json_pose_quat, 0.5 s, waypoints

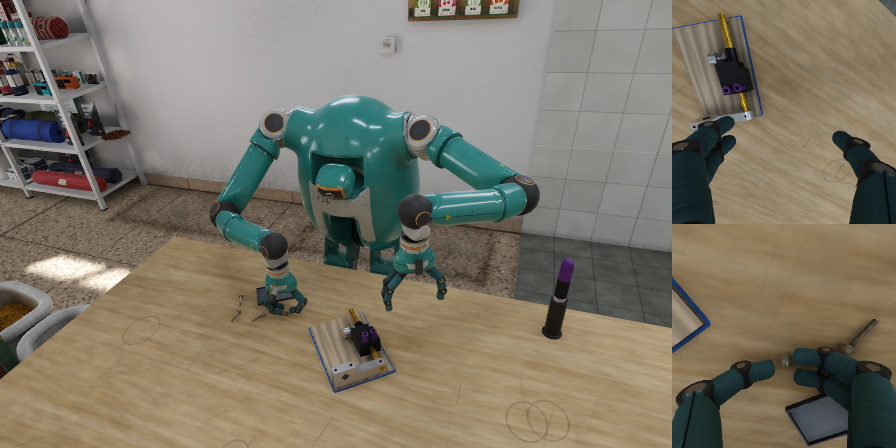R 409 -73 14, 0 0 -100, 19 -98 0, 17, tips 0 -17 129, 12 16 131, -12 17 130. L 439 309 192, 0 0 -100, -50 87 0, 108, tips 0 63 145, 12 -62 147, -12 -62 147. Base. Camera 1220 502 906, -77 -37 -53, -38 92 -9
{"right": {"position": [0.409, -0.073, 0.014], "rotation": [0.001, 0.995, 0.097, 0.001], "gripper": 0.017, "thumb": [0.000, -0.017, 0.129], "index": [0.012, 0.016, 0.131], "middle": [-0.012, 0.017, 0.130]}, "left": {"position": [0.439, 0.309, 0.192], "rotation": [0.001, -0.257, 0.966, 0.000], "gripper": 0.108, "thumb": [0.000, 0.063, 0.145], "index": [0.012, -0.062, 0.147], "middle": [-0.012, -0.062, 0.147]}, "base": [0.000, 0.000, 0.000]}

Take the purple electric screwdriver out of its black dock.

{"right": {"position": [0.417, -0.089, 0.022], "rotation": [0.005, 0.951, 0.308, 0.000], "index": [0.012, 0.017, 0.131]}, "left": {"position": [0.426, 0.329, 0.272], "rotation": [0.001, -0.247, 0.969, 0.001], "gripper": 0.076, "thumb": [0.000, 0.050, 0.145], "index": [0.012, -0.040, 0.147], "middle": [-0.012, -0.040, 0.147]}}
